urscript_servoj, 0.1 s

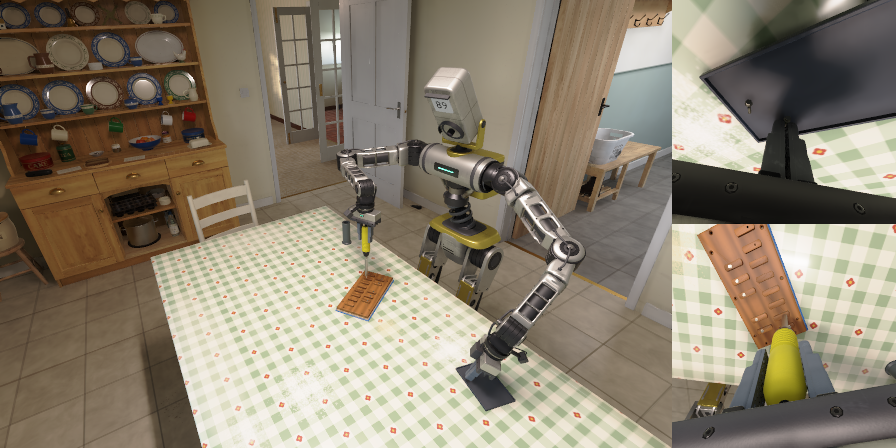R joints 86 34 -91 106 -94 88 53, 413 -101 218, 1 0 -100, 35 -94 0, 32. L joints 30 63 -49 67 -84 55 115, 441 452 19, 23 -30 -93, 78 62 -1, 2. Torso joints 461. Base. Camera 1137 885 936, -46 -76 -47, -84 54 -5
servoj([1.5091, 0.5861, -1.5878, 1.8559, -1.6376, 1.5325, 0.9221]) # right
rq_move(180) # right
servoj([0.5171, 1.1063, -0.8595, 1.1608, -1.4666, 0.9673, 1.9992]) # left
rq_move(251) # left
set_torso([0.461])
set_base([0.000, 0.000, 0.0000])

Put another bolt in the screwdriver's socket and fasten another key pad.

servoj([1.5012, 0.5825, -1.5919, 1.8545, -1.6449, 1.5262, 0.9250]) # right
rq_move(255) # right
servoj([0.5114, 1.1496, -0.8495, 1.2414, -1.4576, 0.9717, 1.9813]) # left
rq_move(255) # left
